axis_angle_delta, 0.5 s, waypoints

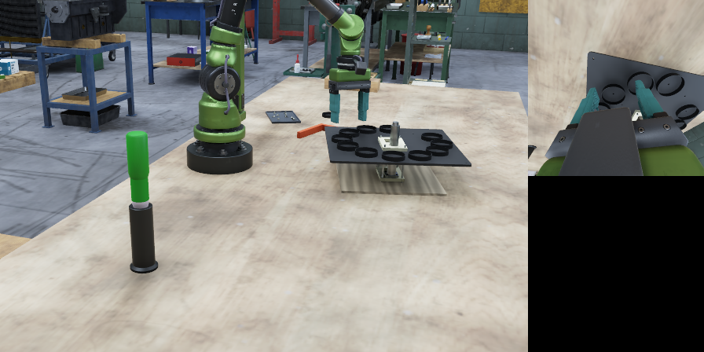R 307 123 124, 4 -6 -100, 79 61 0, 68. Camera 563 -1418 504, -28 90 -33, 95 30 1

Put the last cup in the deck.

position: -2.2 16.1 -1.4; rotation: -0.11 -0.17 0.98 33.3
